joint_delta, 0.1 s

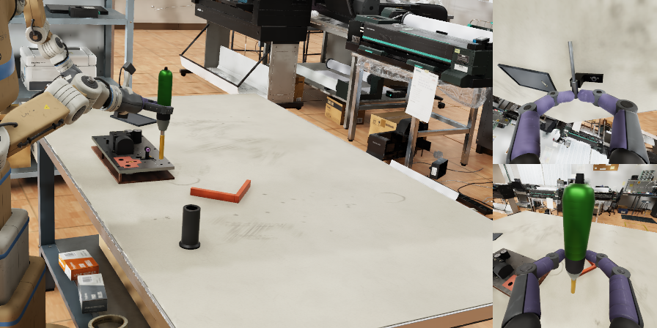R joints 37 34 -42 117 -27 -31 151, 498 -56 1014, 68 69 -26, 71 -71 -1, 27, tips 0 -21 145, 0 22 146. L joints 13 102 -99 82 30 6 57, 186 737 805, 54 21 -82, -71 64 -30, 4, tips 0 12 130, 0 -8 130. Torso joints 485. Base. Camera 623 -1710 1457, 5 94 -33, 100 -3 8

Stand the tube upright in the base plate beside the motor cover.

R500500500500500500501485t500528487i500461480 L487553622607351434398496t500490494i500514491
